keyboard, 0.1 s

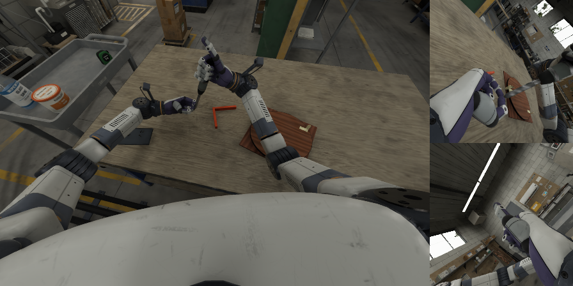R -52 262 400, -58 -34 -74, -63 -38 67, 0, tips 68 94 80, 22 36 66, 6 32 59, -11 29 56, -27 36 68. L -82 475 440, 90 6 -43, -41 -20 -89, 0, tips 18 -40 106, 19 -52 108, 6 -44 66, -10 -42 59, -22 -41 53. Base. Camera 607, 0 87 50, 100 0 0

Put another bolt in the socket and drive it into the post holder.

L> r1
